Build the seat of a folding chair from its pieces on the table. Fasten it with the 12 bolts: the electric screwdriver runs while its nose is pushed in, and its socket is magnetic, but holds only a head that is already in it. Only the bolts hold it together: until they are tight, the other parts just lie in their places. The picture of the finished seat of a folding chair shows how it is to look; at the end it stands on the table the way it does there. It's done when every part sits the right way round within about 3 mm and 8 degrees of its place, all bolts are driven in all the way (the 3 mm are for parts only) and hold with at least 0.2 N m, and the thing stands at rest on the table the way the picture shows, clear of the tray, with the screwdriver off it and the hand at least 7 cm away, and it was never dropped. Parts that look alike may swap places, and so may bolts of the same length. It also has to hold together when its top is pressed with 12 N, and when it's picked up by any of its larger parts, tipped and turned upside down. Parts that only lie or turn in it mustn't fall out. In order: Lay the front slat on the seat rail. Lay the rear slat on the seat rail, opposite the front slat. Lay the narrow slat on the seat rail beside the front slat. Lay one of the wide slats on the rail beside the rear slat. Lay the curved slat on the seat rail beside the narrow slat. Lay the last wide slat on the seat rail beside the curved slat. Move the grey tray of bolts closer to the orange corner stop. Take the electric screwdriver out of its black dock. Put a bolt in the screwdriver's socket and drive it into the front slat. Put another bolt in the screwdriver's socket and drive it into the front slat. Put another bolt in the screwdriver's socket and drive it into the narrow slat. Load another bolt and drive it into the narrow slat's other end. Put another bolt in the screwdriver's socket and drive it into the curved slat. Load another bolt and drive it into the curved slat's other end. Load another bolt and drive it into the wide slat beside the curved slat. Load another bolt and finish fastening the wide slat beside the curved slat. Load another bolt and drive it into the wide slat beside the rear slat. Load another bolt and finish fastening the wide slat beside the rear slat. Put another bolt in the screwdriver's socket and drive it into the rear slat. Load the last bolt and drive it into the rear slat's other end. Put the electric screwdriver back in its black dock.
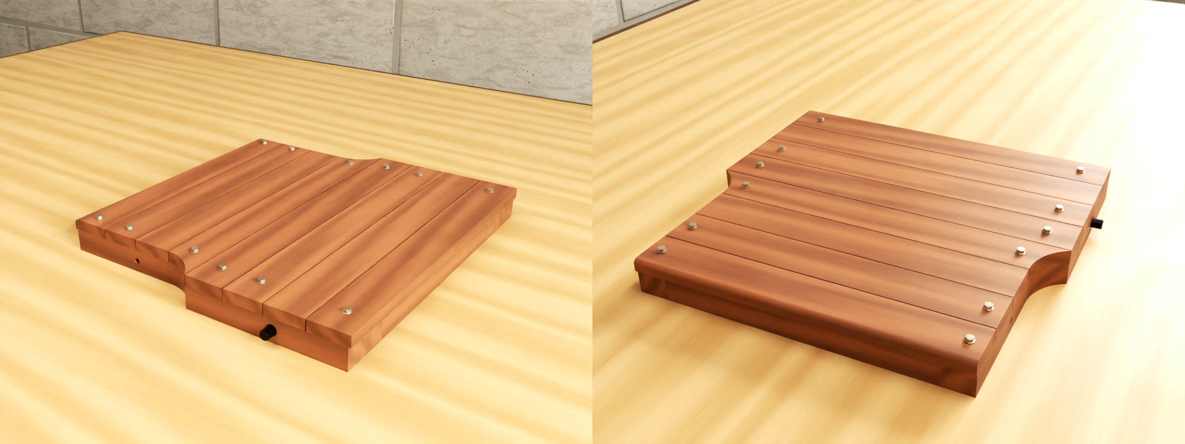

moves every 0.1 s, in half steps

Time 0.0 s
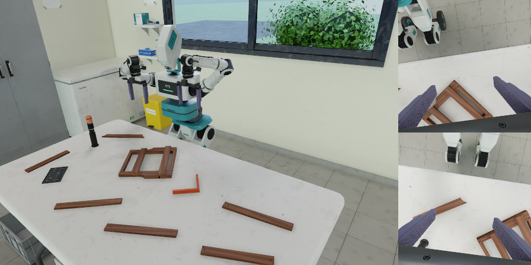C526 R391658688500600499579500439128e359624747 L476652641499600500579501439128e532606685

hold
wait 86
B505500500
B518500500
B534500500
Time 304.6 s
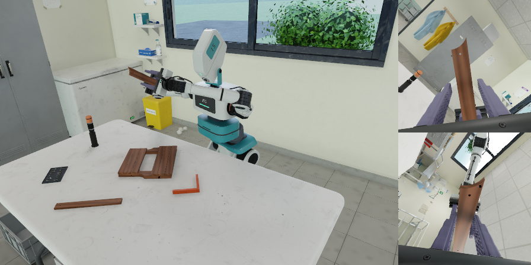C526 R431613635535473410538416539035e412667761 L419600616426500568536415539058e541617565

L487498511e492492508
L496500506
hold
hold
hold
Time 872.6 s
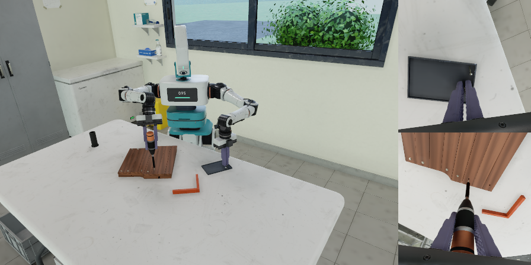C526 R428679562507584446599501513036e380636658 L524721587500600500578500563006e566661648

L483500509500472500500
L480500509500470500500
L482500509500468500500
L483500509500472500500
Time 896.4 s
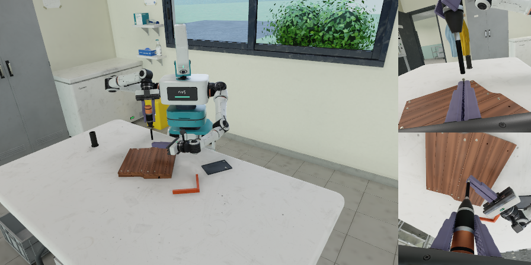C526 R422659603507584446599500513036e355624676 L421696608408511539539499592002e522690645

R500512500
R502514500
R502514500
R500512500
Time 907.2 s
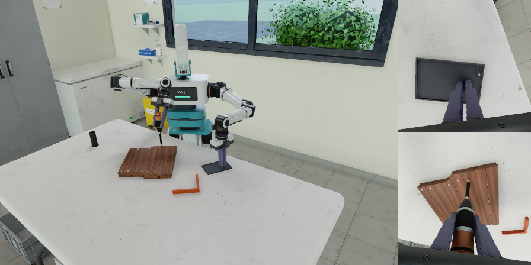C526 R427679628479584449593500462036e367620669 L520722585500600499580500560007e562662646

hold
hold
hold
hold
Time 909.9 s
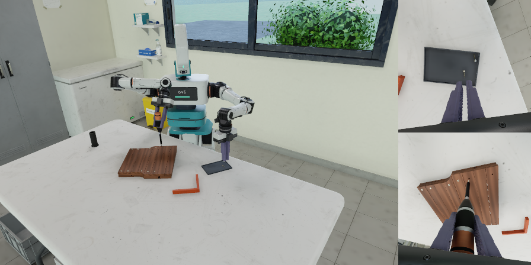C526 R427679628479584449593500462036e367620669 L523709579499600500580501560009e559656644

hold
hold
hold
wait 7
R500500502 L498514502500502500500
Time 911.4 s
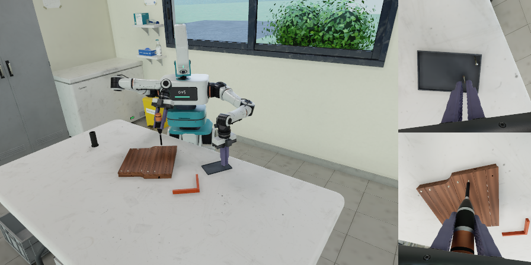C526 R428681628479584449593500462036e367621669 L522719581500600500583500556009e560660644

R500508500 L502526504
R502506500 L502516500
R502506500 L500512500
L500508502
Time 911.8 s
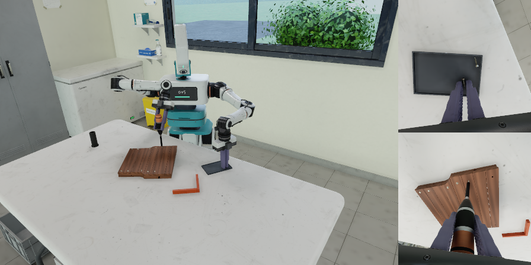C526 R428683628479584449593500462036e367622668 L523722581500600500583500556009e561662645

hold
hold
L500500500
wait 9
R500500500 L500500500500502500497
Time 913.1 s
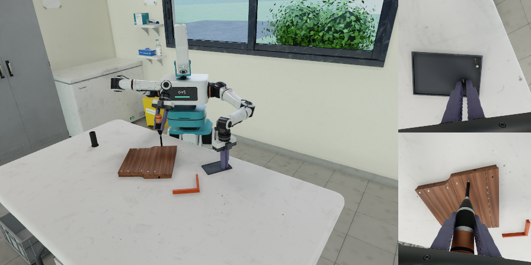C526 R428683628479584449593500462036e367622668 L523722581500600500583500556009e561662645

hold
R500502500
R500506500 L500500500500498500497
R500508500
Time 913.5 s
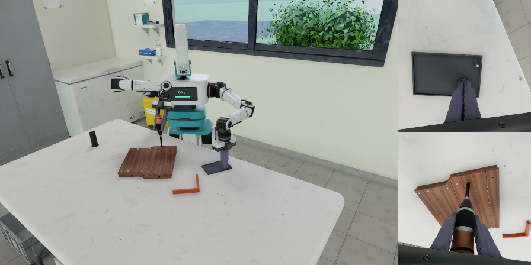C526 R428684628479583449593500462036e367622668 L522722581500600500583500556002e561662645

R500506500
R500508500
R500510500
R500510500
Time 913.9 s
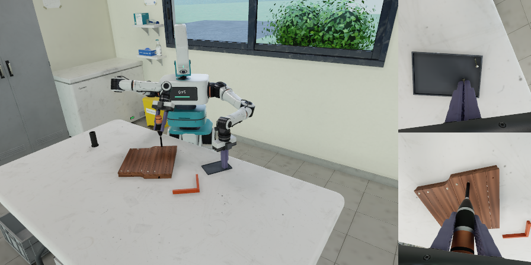C526 R428684628479583449593500462036e367623668 L522722581500600500583500556002e561662645

R502508500
R502508500
hold
R500508502500500498500 L500498500
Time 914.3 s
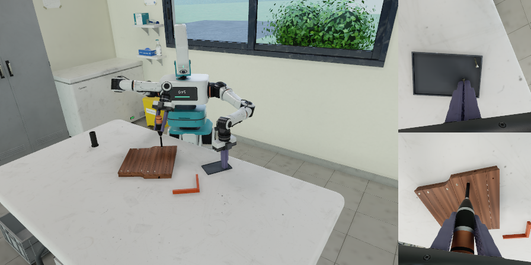C526 R428685628479583449592501462036e368623668 L522722581500600500583500556002e561662645

L500492500
R498508500 L500478500
L500454502
R500508500 L500436502
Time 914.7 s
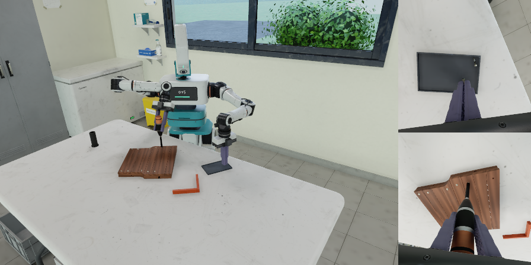C526 R428685628479584449592500462036e367623668 L522715581500600499583500556002e561660645

L500438500
L500454498
L500478498
hold
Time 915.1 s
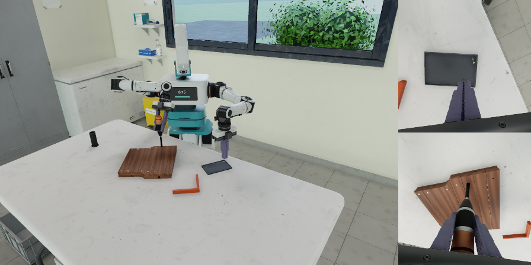C526 R428685628479583449592500462036e367623668 L523707581500600500583500556002e560655644

hold
hold
L498500500
hold
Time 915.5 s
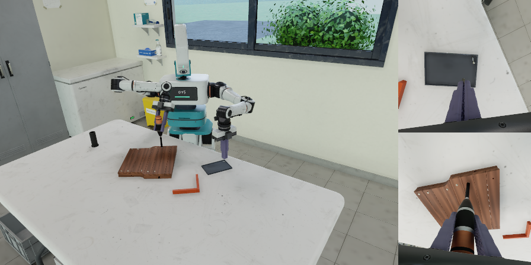C526 R428685628479583449592500462036e367623668 L522707581500600500583500556002e560655644

hold
hold
hold
hold
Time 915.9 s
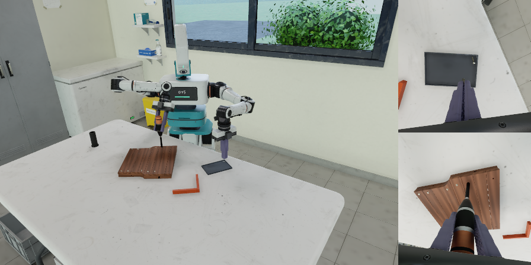C526 R428685628479584449592500462036e367623668 L522707581500600500583500556002e560655644

hold
hold
hold
hold
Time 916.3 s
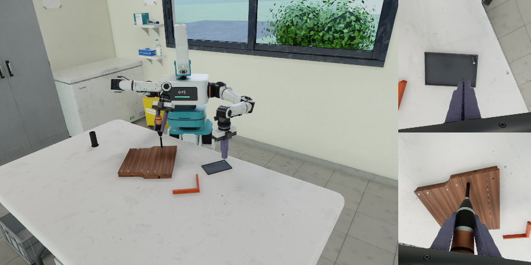C526 R428685628479584449592500462036e367623668 L522707581500600500583500556002e560655644

hold
L492500502500500502500
R502506500 L478500503500496506500
L458502506501490510500
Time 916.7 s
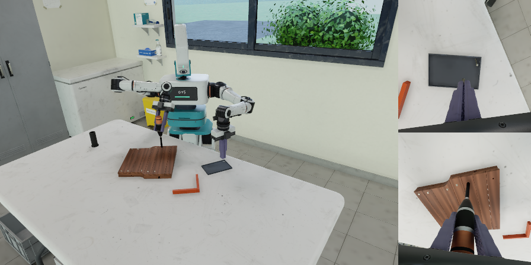C526 R428685628479583449592500462036e367623668 L519707582497600499582503558002e560656644

L439502509503486514500
L417502514505482518500
R500508500 L397500519507478522500
L387500520507478524500
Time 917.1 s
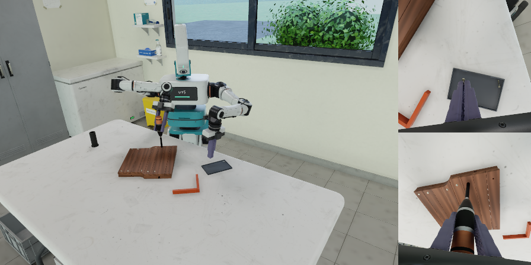C526 R428685628479584449592500462036e368623668 L500707585483599502571511569002e555658642

L387498518509476526500
L389496518511476527500
L389498520511476527500
L389498520511476525500
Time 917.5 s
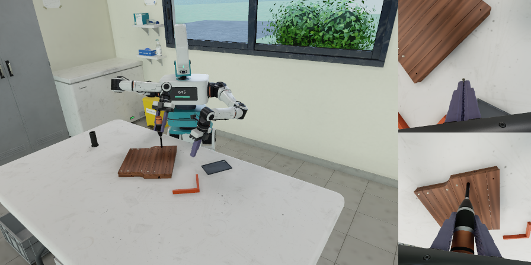C526 R428685628479584449592500462036e367623668 L475706589464593505555517582002e549662640

L391496520513478525500
L389494520515478525500e460530496
L389496520517478525500
L389496520517478525500
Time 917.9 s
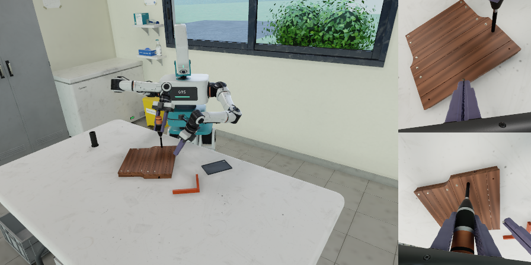C526 R428686628479584449592500462036e367623668 L451705594447585508537514592002e539668639

R500508500 L391494520517480525500
L391496522517480525500
L391494520519480525500
L401500519517482523500
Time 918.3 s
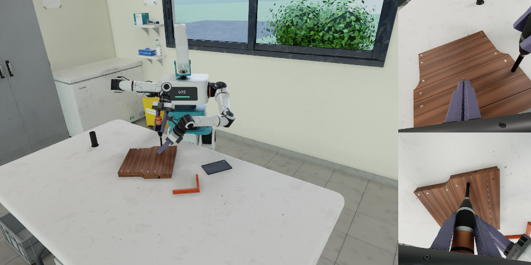C526 R428686628479584449592500462036e367623668 L427704599432572510521506597002e530674639

L413508515515486519500
R502508500 L431518512513490515500
L452524507509492511500
L474532501
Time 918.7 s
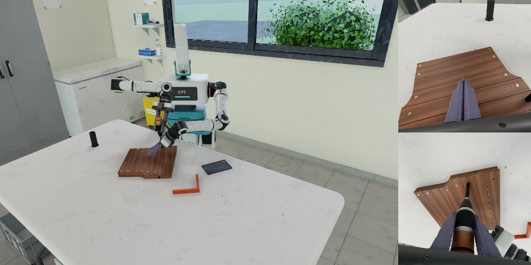C526 R428686628479584449592500462036e368623667 L414708601425565511514499599002e522679640

L488534497500498502500
R500508500 L496528498
L498518500
L500510500
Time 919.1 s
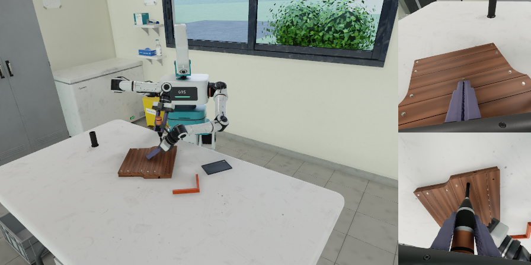C526 R428686628479584449592500462036e367623667 L413713601424564510513500599002e521682641

L500508500
hold
hold
hold
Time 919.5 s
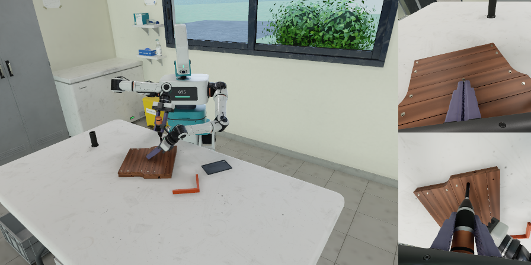C526 R428686628479583449592500462036e367623667 L413713601424564510513500599002e521682642

hold
hold
hold
hold
hold
hold
hold
hold
hold
hold
hold
hold
hold
hold
hold
hold
hold
hold
hold
hold
hold
R500508500
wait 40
R500506500
R500502500
R500498500
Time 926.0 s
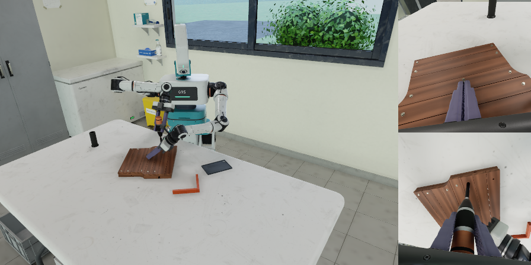C526 R428686628479583449592500462036e367623667 L413713601424564510513500599002e521682642

R500490500
R502478500
R500454496500498500500
R499440490500494500500 L502504498
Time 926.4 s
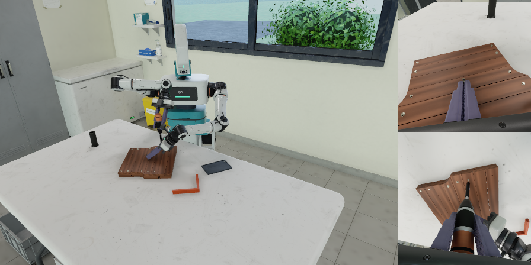C526 R428679628480584449593500463036e367621669 L413713601424564511513500599002e521682642

R493430474500486500500 L502494498
R490426459502476500500 L502480498502500500500
R485424441500466498500 L502462502504504508500
R482426431500460498500 L506454508505508516500
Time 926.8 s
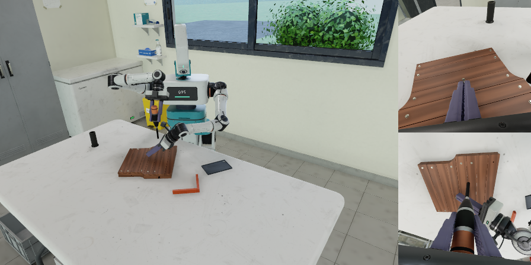C526 R425663617491585447599500483036e362619674 L413708601422561513515499599002e521681641

R482432429498458500500e473504521 L511454513507512524500
R487444435496460502500 L515460517510516535500
R491462449496468502500 L519468521512520543500
R494484466498478502500 L521474521514520547500
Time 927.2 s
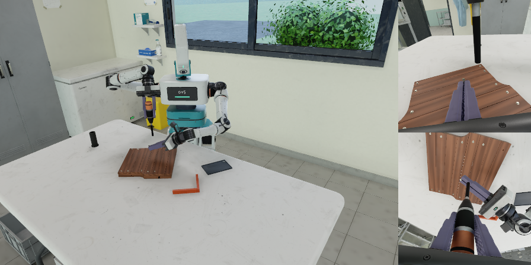C526 R422653605505584446600500509036e358621676 L417699605411537527528497596002e524686643

R497504482498488500500 L519478521512518543500
R498516494 L515482517510516535500
R498520502 L511488513507512524500
R500520504 L508492508503506516500
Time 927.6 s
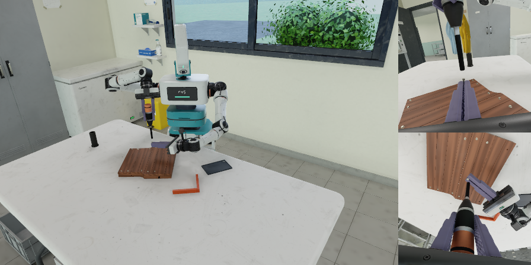C526 R422657603507584446599500513036e356623676 L420696608408513538538499592002e521691646

R500514502 L504496504502502508500
R500508502
hold
hold
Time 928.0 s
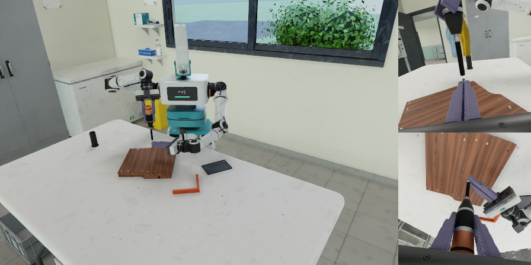C526 R422659604507584446599500513036e355624676 L420696608408511538538500592002e520692647

hold
R500498500
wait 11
R500502502
R498506502
R498510502
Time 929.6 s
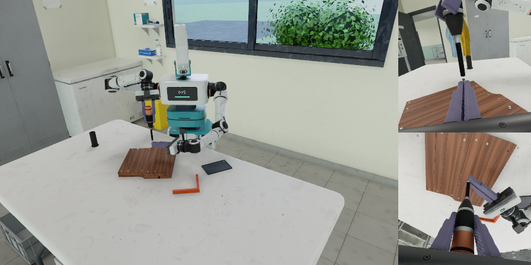C526 R422660604507584446599500513036e355625676 L420696608408511538538499592002e520692647

R500512502
R500512500
R500510500
R500512500
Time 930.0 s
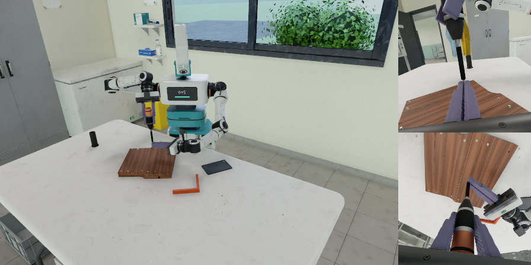C526 R422662604507584446599500513036e354626676 L420696608408511538538499592002e521692647

R500514502
R500512502
R500512500 L500490500
hold
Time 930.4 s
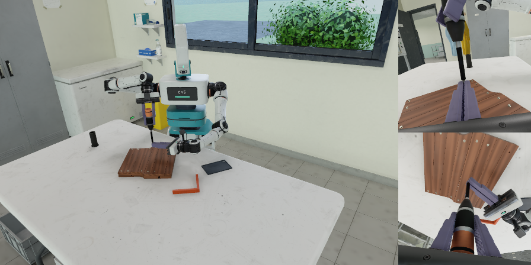C526 R422663604507583445599500513036e354627676 L420696608408512538538499592002e521692647

hold
R502504500
R502502500
R502500500
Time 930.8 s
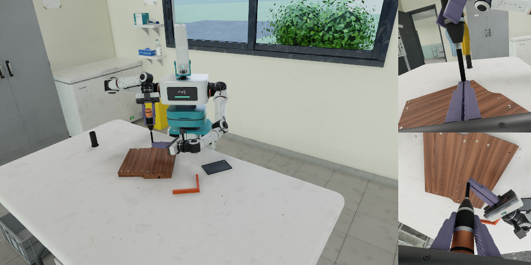C526 R422663604507584446599500513036e354626676 L420696608408512538539499592002e520692646

R502498500
hold
hold
hold
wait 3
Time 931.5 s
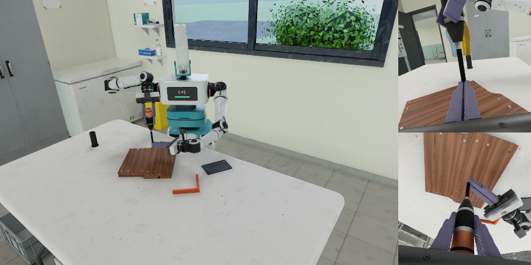C526 R422663604507584446599500513036e355626676 L421696608408511538538500592002e521692647

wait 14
L500498502500500500514
L500498502500500500512
hold
L500498500
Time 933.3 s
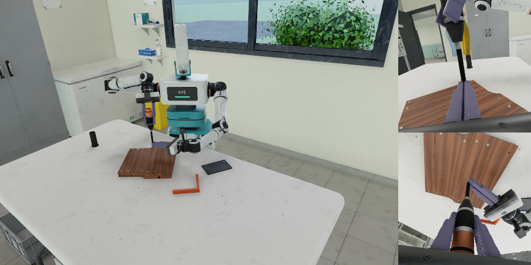C526 R422663604507584446599500513036e355626676 L421696608408512538538499592004e521692647

hold
hold
L504504498
L512502497
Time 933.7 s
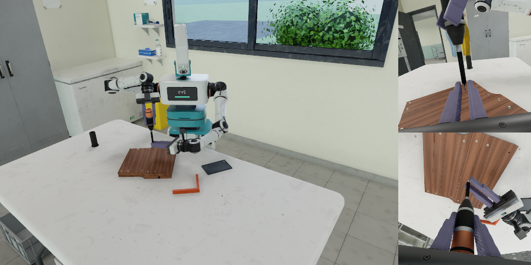C526 R422664604507584446599500513036e354627676 L421695608408511538539500592014e521692646

L524500491502500500500
L539498488504500496500
R502492498 L549498485507498490496
R507482490 L555500485513498483500
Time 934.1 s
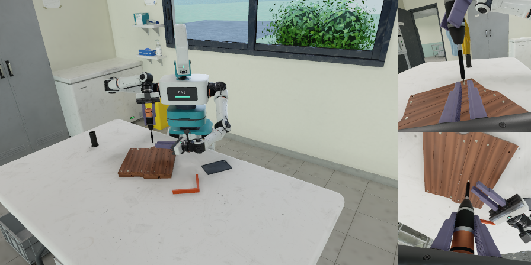C526 R422663603507584446599500513036e355626676 L428695605408513538538496593014e525691646

R513468477 L559506489519496475500
R522450461500498498500 L559508491526492467500
R531438448 L554510493530488462500
R537436436500500498500 L552510495532486460500
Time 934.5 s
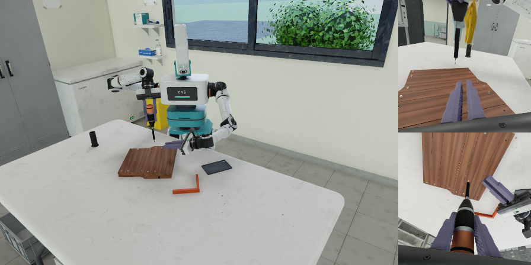C526 R426654595508584447599499514036e363622671 L441697603411527536528470591010e535687645

R544448428500500498500 L552510497532486460500
R546468422 L552510495532484460500
R546496420 L554510495530480458500
R546526424 L554510499530478458500
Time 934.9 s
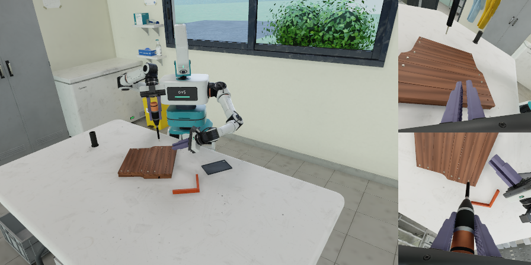C526 R436647579509585448599498514036e381619663 L452699602418546534503444583010e544681644

R542552432496500502500 L554510499528476459500e532480502
R535574442 L554510499526474461500
R528586453 L554510499526472461500
R524588463496502502500 L554510497526470461500
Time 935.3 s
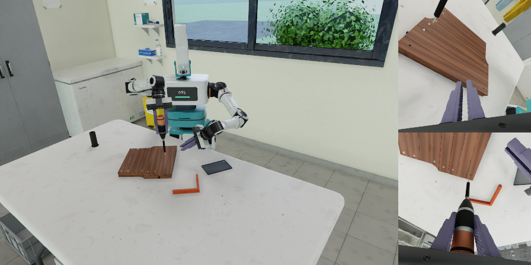C526 R444662566508584447599499514036e393626657 L464702602428563530469432567010e551676644

R517582473 L556508497524468461500
R513570483 L556508497522466463500
R506552492 L558510495520464463500
R502532498 L558510495518464463500
